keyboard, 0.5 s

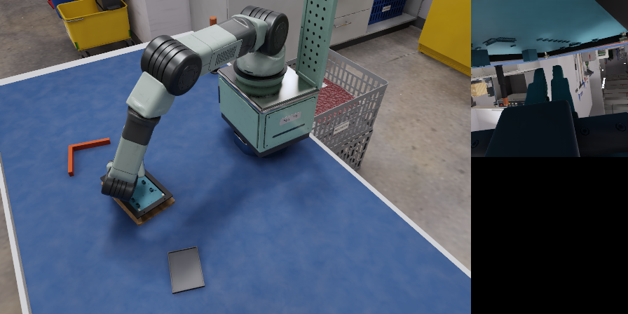R -322 781 813, -15 46 87, -98 1 -18, 10. Camera 1602, 0 69 72, 100 0 0

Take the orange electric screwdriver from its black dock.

> r5 z18
